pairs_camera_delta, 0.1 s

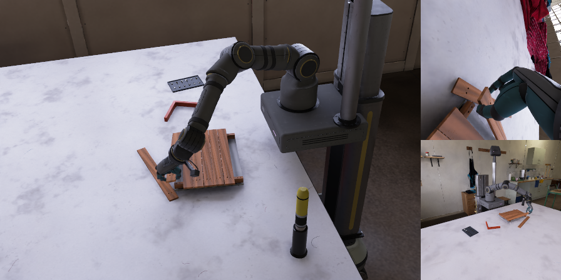R -126 122 1494, 16 50 85, -98 17 8, 16, tips 13 20 104, 13 60 105, 5 38 53. Base. Camera 1802, -6 -80 -59

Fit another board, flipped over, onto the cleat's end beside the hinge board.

position x=+1 y=+13 z=+8 rotation rx=-0.4 ry=+0.3 rz=+0.3 grip=-15 thumb thumb_x=+0 thumb_y=+9 thumb_z=-2 index index_x=+0 index_y=-7 index_z=-2 middle middle_x=+0 middle_y=+0 middle_z=+0 | base forward=+0 left=+0 turn_left=+0.0
